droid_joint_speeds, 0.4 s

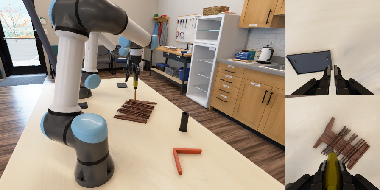R joints 42 16 89 105 90 46, 411 82 226, 0 0 -100, -7 -100 0, 28. L joints -26 9 119 112 96 142, 473 504 85, -29 -2 -96, -21 -97 9, 8. Camera 39 -926 521, 36 85 -37, 92 -38 3

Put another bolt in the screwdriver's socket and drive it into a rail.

[0.00, 0.00, 0.00, 0.00, 0.00, 0.00, 0.78, -0.05, 0.08, 0.18, 0.34, 0.08, 0.15, 0.89]
